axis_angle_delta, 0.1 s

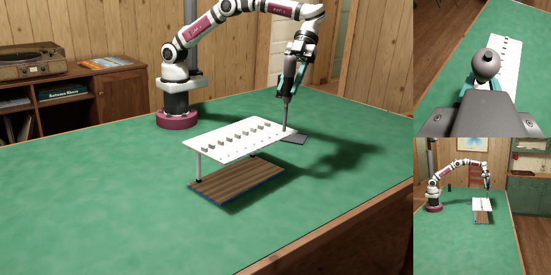R 539 51 268, 23 -61 -76, -94 -34 0, 29. Camera 1231 -710 570, -75 52 -41, 57 82 0

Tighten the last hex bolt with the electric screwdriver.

position: 0.0 0.0 -0.4; rotation: 0.34 0.91 -0.23 0.2; gripper: 0.0
